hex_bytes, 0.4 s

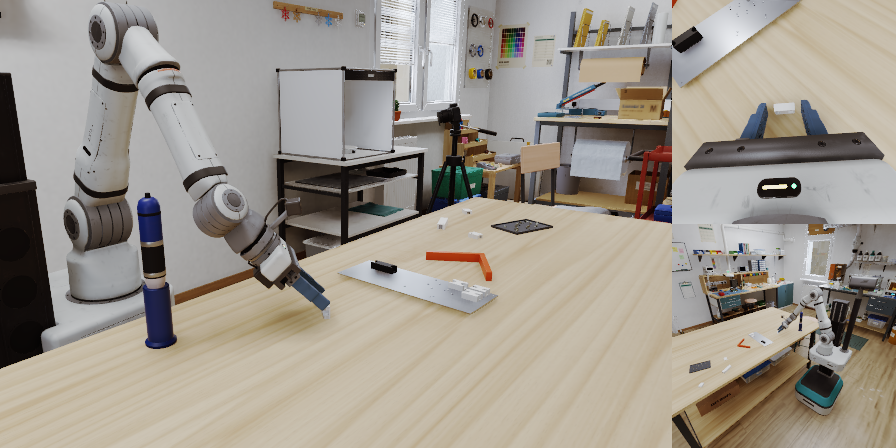R -30 348 841, 69 71 13, 18 0 -98, 47. Base. Camera 1147, 0 25 97, 100 0 0

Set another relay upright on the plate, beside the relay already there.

76A800890800800800924800800800
